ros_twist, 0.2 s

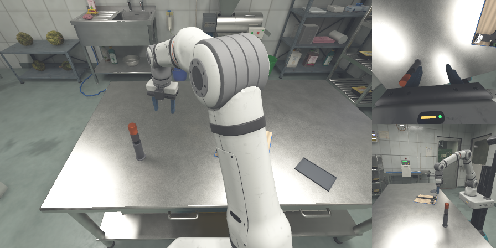R 586 244 270, 2 1 -100, -23 -97 -1, 60. Base. Head 0 43. Camera 6 151 731, 73 1 -69, 1 -100 0

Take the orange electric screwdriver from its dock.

twist: {linear: {x: -0.054, y: 0.172, z: 0.038}, angular: {x: -0.04, y: 0.07, z: -0.14}}
gripper: {position: 0.060}
cmd_vel: {linear: {x: 0.000, y: 0.000}, angular: {z: 0.00}}
head: {pan: 0.00, tilt: 0.00}
